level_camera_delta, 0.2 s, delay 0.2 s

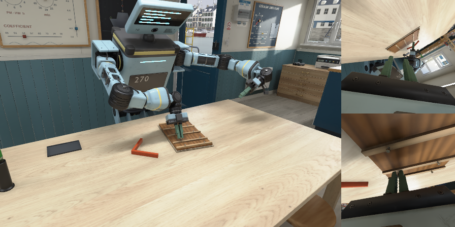R 68 517 981, 21 82 -54, 94 -1 34, 6. L 454 362 1256, -76 56 -32, -11 -60 -79, 28. Base. Camera 1321, 1 37 93, 100 -3 0

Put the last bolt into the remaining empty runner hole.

R500501501502500492494 L500500500
